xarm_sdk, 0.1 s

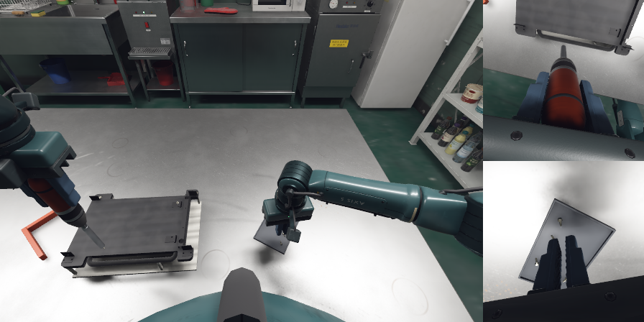R 432 -108 821, 2 1 -100, -18 98 1, 7. L 345 304 1075, 0 0 -100, 3 -100 0, 34. Base. Head 0 44. Camera 111 0 1385, 72 0 -69, 0 -100 0
right.set_servo_cartesian([431.9, -107.6, 820.6, 179.6, 1.3, -169.8])
right.set_gripper_position(57)
left.set_servo_cartesian([344.9, 303.6, 1074.9, 179.9, -0.1, 1.7])
left.set_gripper_position(264)
base.move(0.0, 0.0, 0.0)
head.move(0.1, 43.9)

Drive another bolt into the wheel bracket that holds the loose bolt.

right.set_servo_cartesian([432.6, -109.5, 799.6, 180.3, 2.2, -169.2])
right.set_gripper_position(67)
left.set_servo_cartesian([344.9, 351.5, 1063.9, 180.1, -0.1, 1.7])
left.set_gripper_position(186)
base.move(0.0, 0.2, 0.0)
